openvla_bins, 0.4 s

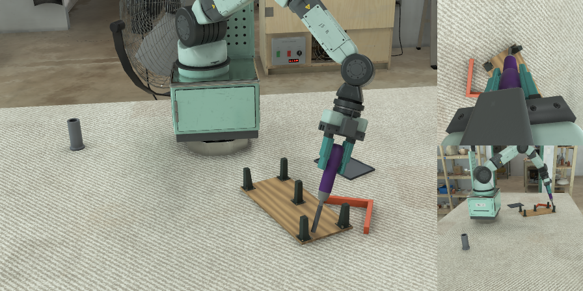R 258 47 1459, -25 96 10, -95 -22 -20, 35. Camera 840, -4 -91 -42

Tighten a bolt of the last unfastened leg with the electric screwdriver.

129 124 126 128 128 128 1
